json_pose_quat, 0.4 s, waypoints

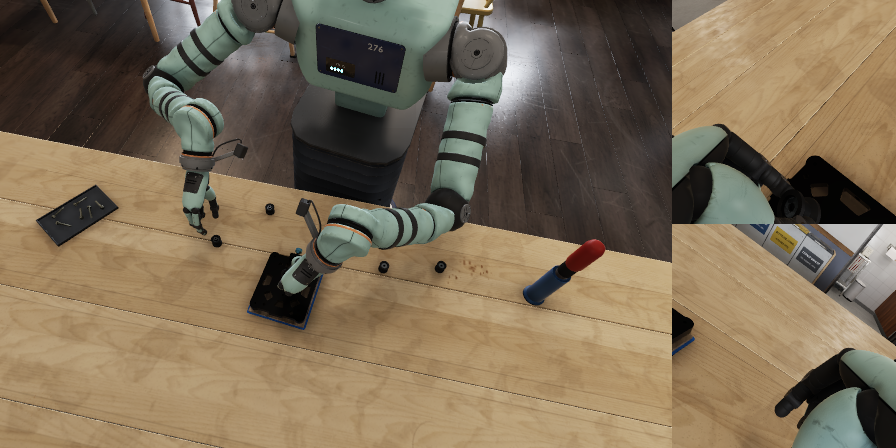R 498 -188 862, 7 19 -98, 100 0 7, 20, tips 13 17 105, 13 63 106, 5 37 62. L 556 14 872, -34 -35 -87, -93 24 27, 5, tips 13 -26 104, 13 -50 105, 5 -38 53. Base. Camera 846 158 1554, -53 -12 -84, -32 94 7
{"right": {"position": [0.498, -0.188, 0.862], "rotation": [0.042, -0.703, -0.704, -0.092], "gripper": 0.020, "thumb": [0.013, 0.017, 0.105], "index": [0.013, 0.063, 0.106], "middle": [0.005, 0.037, 0.062]}, "left": {"position": [0.556, 0.014, 0.872], "rotation": [0.252, 0.617, -0.745, 0.029], "gripper": 0.005, "thumb": [0.013, -0.026, 0.104], "index": [0.013, -0.050, 0.105], "middle": [0.005, -0.038, 0.053]}, "base": [0.000, 0.000, 0.000]}

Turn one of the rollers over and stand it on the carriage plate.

{"right": {"position": [0.494, -0.206, 0.850], "rotation": [0.004, -0.708, -0.706, -0.005], "gripper": 0.021, "thumb": [0.013, 0.016, 0.105], "index": [0.013, 0.063, 0.105]}, "left": {"position": [0.561, 0.010, 0.854], "rotation": [0.124, 0.592, -0.796, 0.008], "gripper": 0.000, "thumb": [0.014, -0.034, 0.102], "index": [0.014, -0.041, 0.103]}}
